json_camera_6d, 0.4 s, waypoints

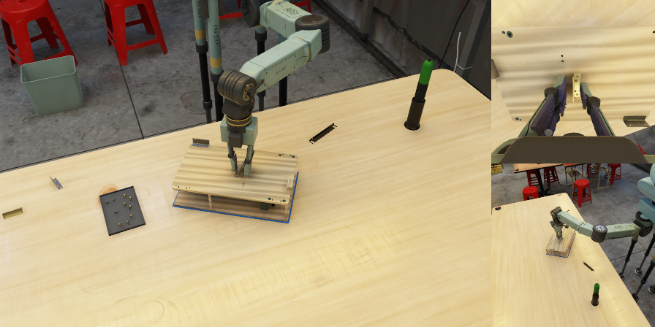R -12 4 1260, 3 73 68, -97 -14 19, 24. Base. Camera 1713, -3 -73 -68
{"arm": {"position": [-0.012, 0.004, 1.260], "rotation": [-0.228, 0.668, -0.708, -0.973, -0.136, 0.185], "gripper": 0.024}, "base": [0.000, 0.000, 0.000]}

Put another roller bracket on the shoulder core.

{"arm": {"position": [-0.012, 0.003, 1.259], "rotation": [-0.228, 0.668, -0.708, -0.973, -0.136, 0.185], "gripper": 0.000}, "base": [0.000, 0.000, 0.000]}
